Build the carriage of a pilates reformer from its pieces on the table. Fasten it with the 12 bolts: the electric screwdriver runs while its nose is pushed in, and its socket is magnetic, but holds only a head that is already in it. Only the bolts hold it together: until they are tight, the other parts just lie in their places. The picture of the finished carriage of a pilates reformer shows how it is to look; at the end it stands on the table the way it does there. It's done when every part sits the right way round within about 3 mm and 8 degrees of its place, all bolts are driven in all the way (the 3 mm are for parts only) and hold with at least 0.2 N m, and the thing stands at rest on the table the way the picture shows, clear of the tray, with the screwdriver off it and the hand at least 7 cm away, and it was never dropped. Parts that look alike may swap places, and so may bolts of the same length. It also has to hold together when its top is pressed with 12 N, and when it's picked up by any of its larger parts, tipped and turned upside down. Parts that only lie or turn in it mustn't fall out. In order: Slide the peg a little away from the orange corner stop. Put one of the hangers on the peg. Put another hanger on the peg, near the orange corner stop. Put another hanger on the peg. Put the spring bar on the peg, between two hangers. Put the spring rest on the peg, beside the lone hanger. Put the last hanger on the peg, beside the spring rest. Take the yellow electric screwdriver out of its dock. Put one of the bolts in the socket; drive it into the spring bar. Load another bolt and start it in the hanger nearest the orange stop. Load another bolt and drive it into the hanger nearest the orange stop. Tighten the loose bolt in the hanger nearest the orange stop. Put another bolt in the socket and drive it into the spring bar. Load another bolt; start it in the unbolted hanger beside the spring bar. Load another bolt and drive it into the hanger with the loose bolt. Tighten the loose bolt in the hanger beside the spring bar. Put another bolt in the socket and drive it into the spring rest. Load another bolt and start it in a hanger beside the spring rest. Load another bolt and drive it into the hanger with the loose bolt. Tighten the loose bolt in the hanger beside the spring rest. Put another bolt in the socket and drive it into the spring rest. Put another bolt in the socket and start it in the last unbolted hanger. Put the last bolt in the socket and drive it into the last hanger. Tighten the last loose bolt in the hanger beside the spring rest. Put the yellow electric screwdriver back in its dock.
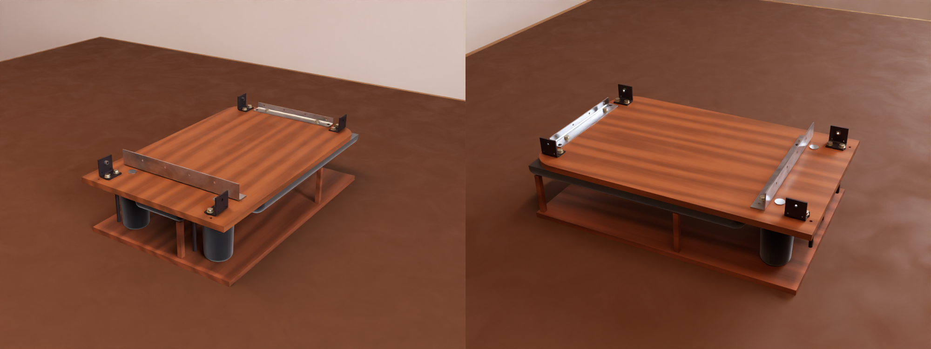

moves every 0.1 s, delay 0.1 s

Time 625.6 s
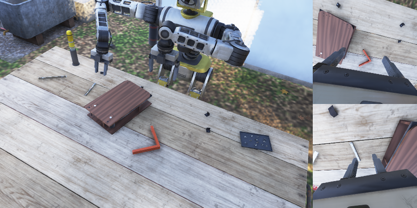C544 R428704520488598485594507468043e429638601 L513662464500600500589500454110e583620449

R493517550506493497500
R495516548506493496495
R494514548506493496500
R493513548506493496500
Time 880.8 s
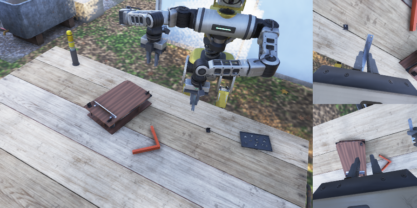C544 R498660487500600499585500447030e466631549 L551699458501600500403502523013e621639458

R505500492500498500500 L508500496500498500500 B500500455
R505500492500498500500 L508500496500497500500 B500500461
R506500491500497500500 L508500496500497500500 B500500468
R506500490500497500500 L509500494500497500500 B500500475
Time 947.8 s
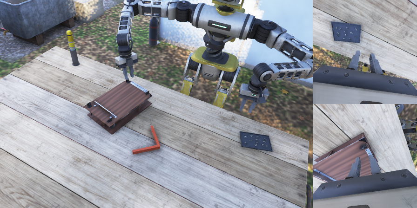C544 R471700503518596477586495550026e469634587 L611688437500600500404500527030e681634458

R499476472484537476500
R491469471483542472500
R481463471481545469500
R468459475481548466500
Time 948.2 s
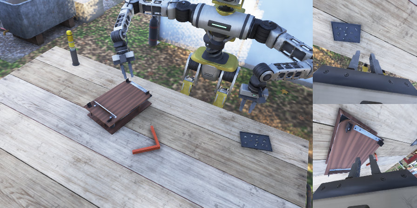C544 R471690493528579446595470506026e470633591 L611688437500600500404500527030e681634458

R453456482480550463500e507498518
R440456492478552460500
R429459505477553458500e508501519
R420465520476553457500 Le500496500
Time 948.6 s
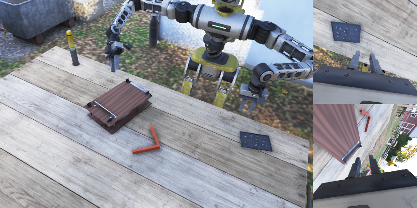C544 R447669485502541409539416463026e474631601 L611688437499600500404500527030e681636458

R417474535474552456500
R418486551473552457500
R424499564472551459500e510508517
R434509573471550461500
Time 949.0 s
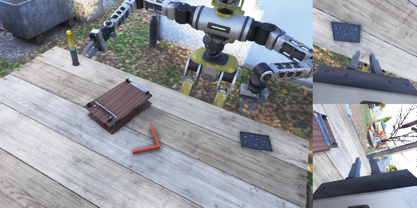C544 R416660499455522413466406494026e477632607 L611688437499600500404500527030e681634458

R446519579472548464500e510505514
R461528580474546467500
R475534577476543470500e509507511
R488536571479539474500 Le499496500
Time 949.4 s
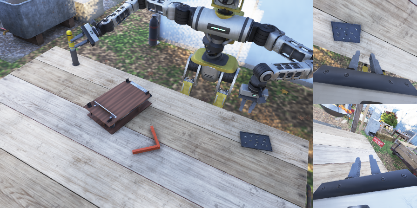C544 R391668533418530452444447564026e481634613 L611688437499600500404500527030e681635458

R498536563482536477500e508506508
R504533554485532481500
R508529543487526484500
R510524534490521487500e505504504
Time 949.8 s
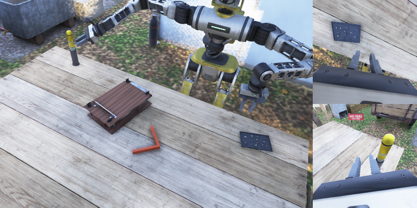C544 R389683561415552487478487597026e484637617 L611688437499600500404500527030e681634458

R509517524493516490500 Le500502500
R507511514496510494500e502502501
R504506507 Le500504500
R501501502500501499500e499497499
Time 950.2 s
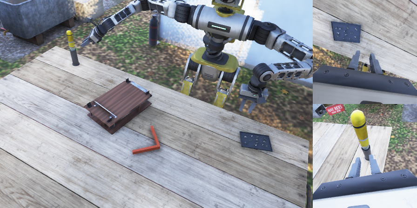C544 R393691572423564501502500600026e486639619 L611688437499600500404500527030e681633458

hold
hold
hold
hold
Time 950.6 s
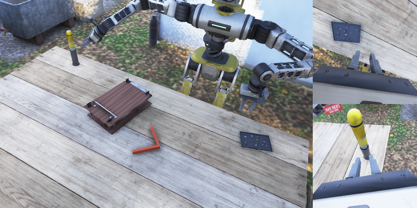C544 R393692573424565502502500600026e486638619 L611688437500600500404500527030e681633458

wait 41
R497501500500500501508
R493503500
R488505500500500500517
R482508500
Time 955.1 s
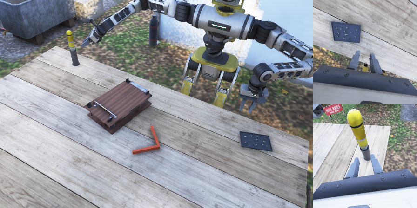C544 R391693573423564502502500600048e484638617 L611688437499600500404500527030e681633458

R480508500500500500505
R481506500
R484504501
R487504500
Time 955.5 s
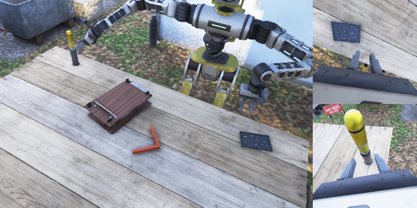C544 R382696573423564502502500600056e479636611 L611688437499600500404500527030e681633458

R487503500
R486502501
R487502502
R488502502
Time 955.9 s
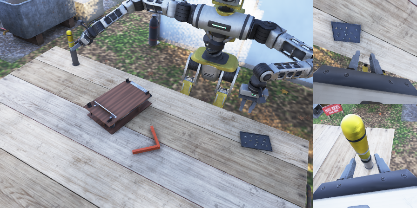C544 R377697573423564502502500600056e476635606 L611688437499600500404500527030e681633458

R489501501
R491501500
R494501501
hold
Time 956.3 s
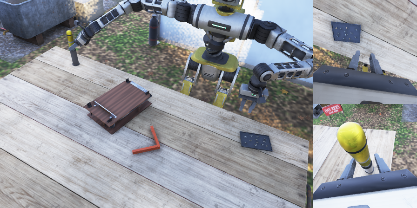C544 R372698573423564502502500600056e473633601 L611688437499600500404500527030e681633458

hold
hold
R500500500500500501460
R500500500500500501460
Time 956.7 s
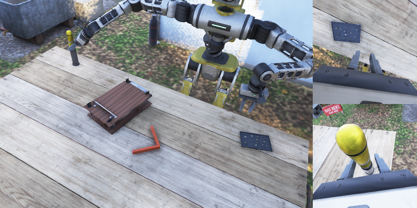C544 R372698574423564502502500600047e473633601 L611688437499600500404500527030e681633458

R500500500500500500460
R500500500500500499490
R500499500500500500490
R499498500500500500490
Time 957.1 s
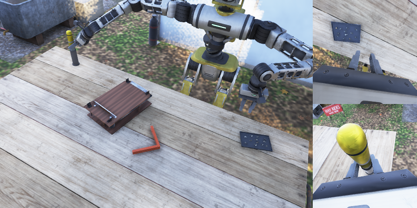C544 R372698573423564502502500600034e473633601 L611688437500600500404500527030e681633458

R499495500
R499491501
R500489500
R501488499
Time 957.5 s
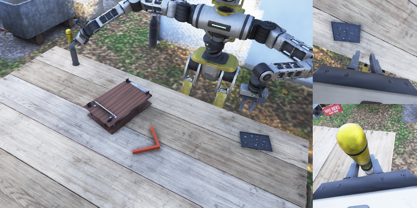C544 R372695574423564502502500600034e474633602 L611688437500600500404500527030e681633458

R501489498
R500492499
R500491500
R500487500
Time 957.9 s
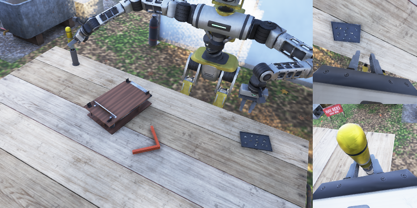C544 R372691574423564502502500600034e475634603 L611688437500600500404500527030e681633458

R500480500
R500473501
R501469502
R501468501
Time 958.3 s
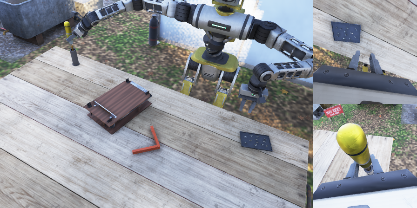C544 R372681574423564502502500600034e476634606 L611688437500600500404500527030e681633458

R501468501
R500469500
R500472499
R500479499
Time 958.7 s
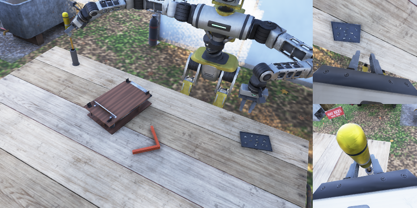C544 R372668574423564502502500600034e477634608 L611688437500600500404500527030e681633458

R500487499
R500494500
R500497500
hold
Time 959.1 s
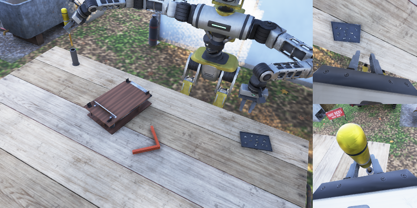C544 R372665574423564502502500600034e477634607 L611688437500600500404500527030e681633458

hold
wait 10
R503499498500499500500 L502502500500499500503
R510498491500497498500 L507509500
R520498482500495496500 L514518499500498500490
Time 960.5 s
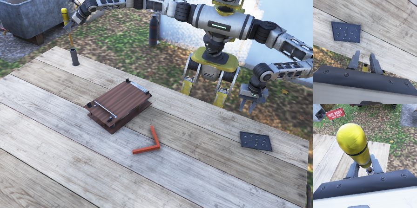C544 R373665573423564501501500600034e477634608 L612689437500600500404500527033e682634458

R531497473500491494500 L523528499500496500500
R539497467499489493500 L529535500500496500492
R540498465499488493500 L530537501500496500500
R539500464499487493500 L529537501500495500495
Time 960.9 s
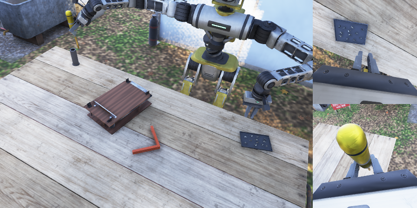C544 R387664561430571491488501599034e480635612 L622702437500600500402500522016e690637464

R540501463499487492500e502504502 L528535501500495500500
R543500463499487492500 L527531501500496500500
R544500463498487493500 L522526500500497500500
R545500464498487494500 L515519501500498500500
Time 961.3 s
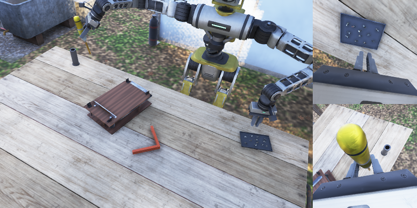C544 R405664545441578477469504595034e481636613 L634716438500600500401500515011e695639470

R544499464498487494500 L507510501
R542497463498487494500 L502503500499500500503
R541498462498487494500
R542500463497487494500e494500492 L500499500500500500495
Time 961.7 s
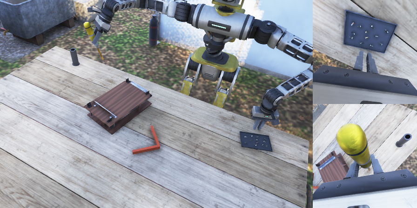C544 R423664530454582465452510587034e480634611 L637720438500600499401500514014e696639471

R543499465496486494500
R543497466496486495500
R542495465497487495500
R542495464496487495500
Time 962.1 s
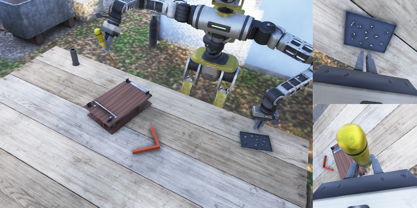C544 R442664515469583453436518575034e477633607 L637720438500600499401500514009e696640471

R542496463496487496500
R543496464495487496500
R544497466495487496500
R545498469495487496500
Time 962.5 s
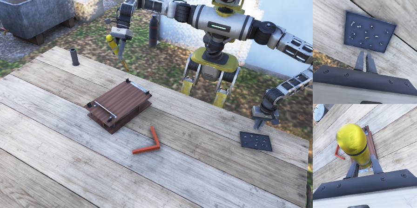C544 R461662499485581444424527560034e473631599 L637720438500600499401500514009e696640471

R545497468494487497500e492491480
R544496466494487497500
R543497466494487497500
R543497466493487497500e493492471 L500501500
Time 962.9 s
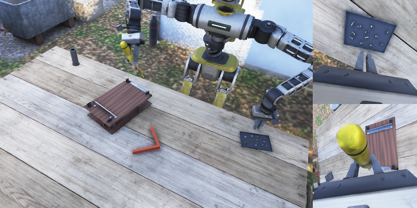C544 R478662486499577437417534544034e470628592 L636720438500600500401500514009e696639471

R542496465493488497500
R541495464493488497500e495491465
R540495464493488497500
R540492465492488497500
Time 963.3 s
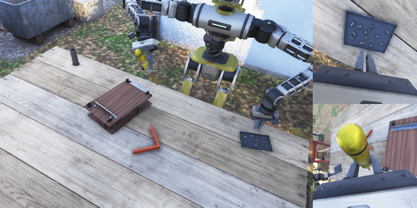C544 R497661471515571431412542523034e467625577 L637720438500600500401500514009e695639471

R541493465491488497500e501495462
R540495464491489497500
R541495466491489498500
R540494470491489498500
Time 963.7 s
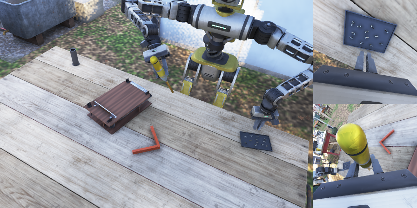C544 R518659453533560427412548500034e468623556 L636720438500600500401500514009e696639471

R531494477493492498500
R520495484495495499500
R509497492e503498491
hold
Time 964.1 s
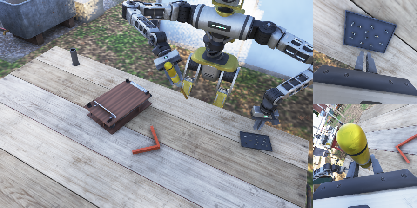C544 R530657444543553427414549486034e470624547 L636720438500600500401500514009e696640471

R499498500499500500500
R499499500
hold
hold
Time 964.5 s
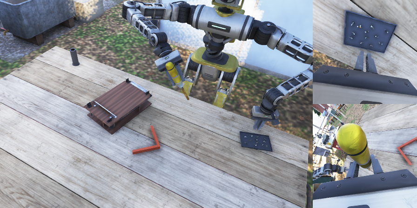C544 R530657444543552426414549485034e470624547 L636720438500600499401500514009e696640471

hold
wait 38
L499499498500507500500
L497497496500515500500
L494496495500525500500
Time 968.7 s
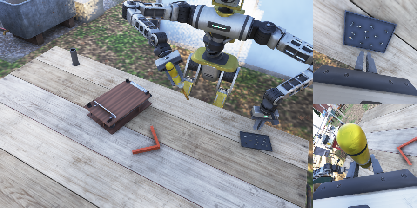C544 R530657444542552426414549485034e470624547 L636720438500600500402500521009e695640470

L492496494500533500500e493498493
L491495494500537500500
L492494495500538500500
L492494496500538500500
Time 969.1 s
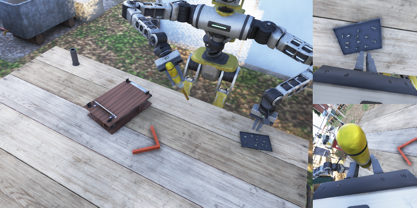C544 R530657444542552426414549485034e470623547 L633718435500600500424500566009e693639468

L491493495500537500500
L491494495500537500500
L492496496500537500500
L494499496500536500500
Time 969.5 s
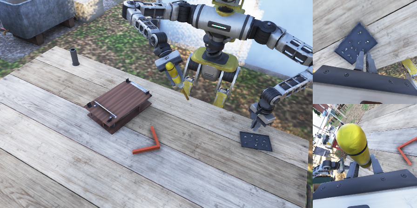C544 R530657444542552426414549485034e470623547 L629715433500600500472500596009e690640465

L494502496500533500500
L495511496500521500500e493501494
L498521497500508500500
L499521498
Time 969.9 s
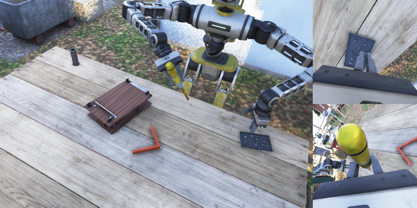C544 R530657444542552426414549485034e470624547 L626718431500600500511500599009e687641463

L500517500
L500510500
L500505500
hold
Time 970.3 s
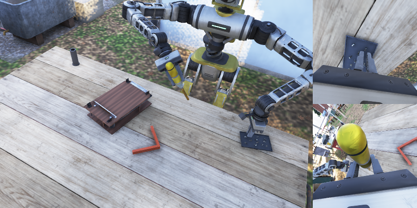C544 R530657444543552426414549485034e470624547 L626725431500600500511500599009e686643462

hold
hold
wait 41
L500503500500497500500
L501507500500491500500
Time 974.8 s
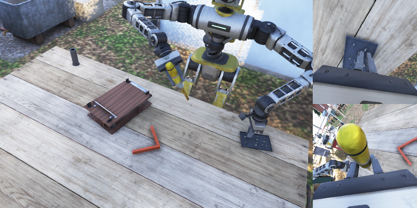C544 R530657444543552426414549485034e470624547 L626725431500600500510500599009e686643462

L500508500500490500500
L500505500500494500500
L500503500
L500503500
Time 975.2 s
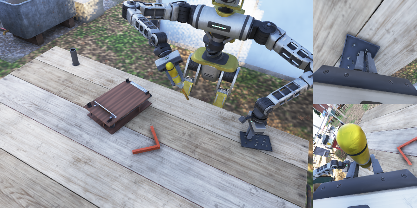C544 R530657444543552426414549485034e470624547 L626728431500600500499500600009e685644462

L500504500
L500505501
L500505501
L501504500
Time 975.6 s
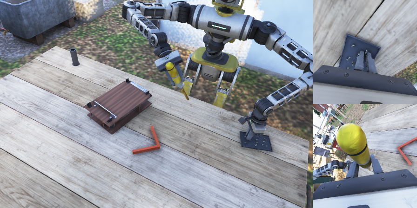C544 R530657444543552426414549485034e470624547 L626730431500600500499500600009e685645462

hold
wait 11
L502502500
L502502500500500500503
L501502500500500500503
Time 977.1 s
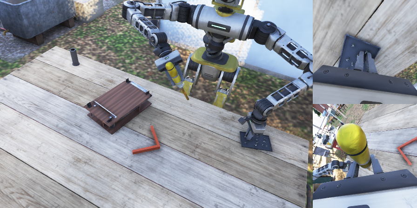C544 R530657444543552426414549485034e470624547 L626730431500600500499500600009e685645462

L501502501500500500497
L501502501500500500495
hold
hold
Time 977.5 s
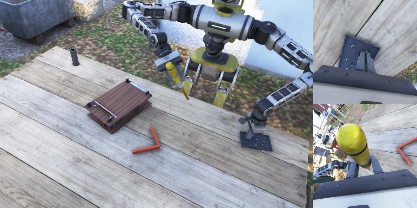C544 R530657444543552426414549485034e470624547 L626730431500600500499500600004e685645462

hold
L501502500500500500495
hold
hold
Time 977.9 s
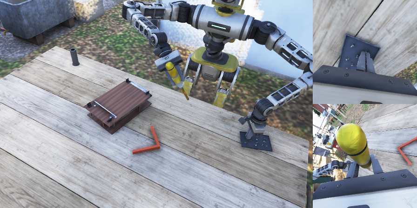C544 R530657444543552426414549485034e470624547 L626730431500600500499500600001e685645462

hold
hold
hold
L501501499
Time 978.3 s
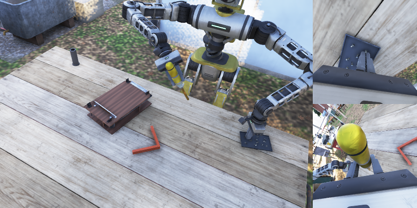C544 R530657444543552426414549485034e470624547 L626730431500600500499500600002e685645462

L501495499
L500488499
L500483499
L501484500
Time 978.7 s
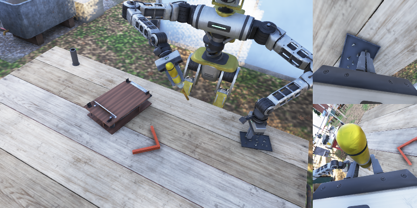C544 R530657444543552426414549485034e470624547 L626727431500600500499500600002e686644462

L501491501
hold
hold
hold
hold
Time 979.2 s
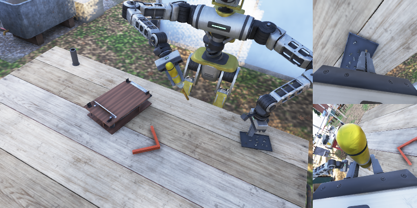C544 R530657444543552426414549485034e470624547 L627723431500600500499500600002e687642463

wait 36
L497499501
R502502501 L488496503499500503500
R504506501 L477492506499500507500
R505508501 L465489509499499512500
R504508500500500499500 L456487511499499515500
